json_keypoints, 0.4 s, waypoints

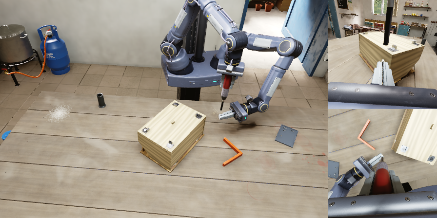R 470 -21 365, -1 1 -100, -42 -91 0, 32. L 470 -10 158, 9 -98 -16, -100 -9 1, 2. Base. Camera 1309 -476 1033, -73 14 -67, 18 98 1
{"right": {"points": [471.2, -21.5, 485.2, 480.7, 2.7, 365.3, 458.8, -44.1, 365.2]}, "left": {"points": [459.5, 108.2, 176.9, 459.4, -10.8, 157.7, 481.1, -8.8, 157.6]}, "base": [0.0, 0.0, 0.000]}

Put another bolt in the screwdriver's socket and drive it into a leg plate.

{"right": {"points": [472.4, -20.7, 464.6, 479.8, -1.2, 344.6, 462.1, -38.9, 344.6]}, "left": {"points": [459.6, 108.2, 176.9, 460.4, -10.7, 157.7, 480.3, -8.8, 157.6]}}
